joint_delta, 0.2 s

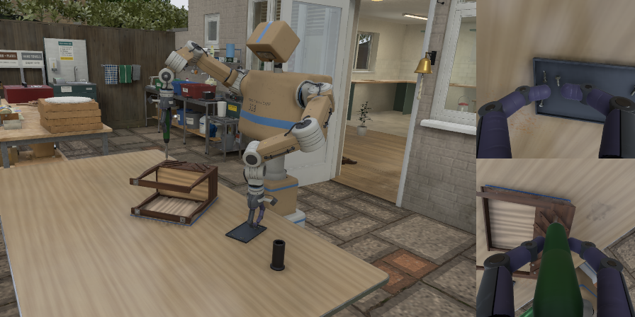R joints 125 17 -126 82 -71 34 -74, 456 -237 321, 1 -3 -100, -71 -71 1, 23, tips 0 -19 145, 0 20 146. L joints 68 38 -101 93 -68 -11 -12, 313 269 22, -13 -6 -99, 89 42 -14, 11, tips 0 14 130, 0 -13 130. Torso joints 554. Base. Camera 1124 1257 654, -56 -78 -28, -82 57 4

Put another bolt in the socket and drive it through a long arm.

R498501500501501498501485t500526488i500459476 L500500500500500500500501t500500500i500500500 B500500500
